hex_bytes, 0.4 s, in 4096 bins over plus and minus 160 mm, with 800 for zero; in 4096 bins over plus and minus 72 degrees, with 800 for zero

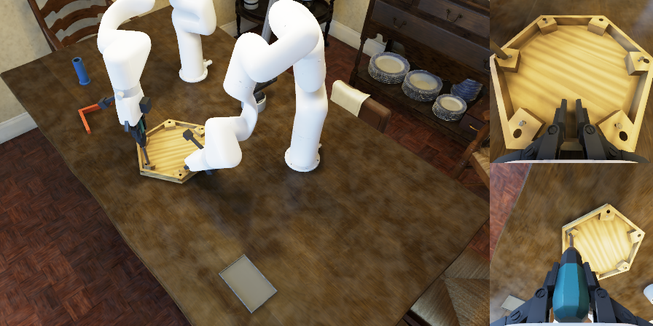R -333 875 875, 0 100 -1, 21 1 98, 33. L -183 1048 888, -53 68 51, 69 0 72, 12. Camera 1084, 0 77 64, 100 0 0

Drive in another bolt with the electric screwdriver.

800800800800800800C60800800800800800800DB3
